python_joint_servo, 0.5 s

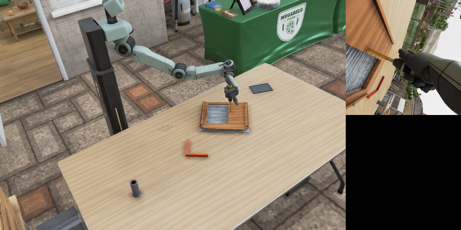R joints 37 54 48 -73 -93 -1, 469 -584 168, -91 -24 -35, 27 -96 -4, 0, tips 80 114 95, 28 39 86, 7 37 71, -15 37 64. Torso joints 483. Base. Camera -449 -1860 1331, 31 71 -63, 88 -47 -10
arm.servo_j([0.638, 0.949, 0.843, -1.272, -1.631, -0.022])
arm.gripper.move(0.000)
arm.move_thumb(0.080, 0.114, 0.095)
arm.move_index(0.028, 0.039, 0.086)
arm.move_middle(0.007, 0.037, 0.071)
arm.move_ring(-0.015, 0.037, 0.064)
torso.move(0.483)
base.move(0.000, 0.000, 0.000)

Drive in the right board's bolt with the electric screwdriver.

arm.servo_j([0.639, 0.949, 0.845, -1.277, -1.632, -0.034])
arm.gripper.move(0.001)
arm.move_thumb(0.079, 0.114, 0.095)
arm.move_index(0.028, 0.039, 0.083)
arm.move_middle(0.006, 0.039, 0.069)
arm.move_ring(-0.016, 0.040, 0.061)
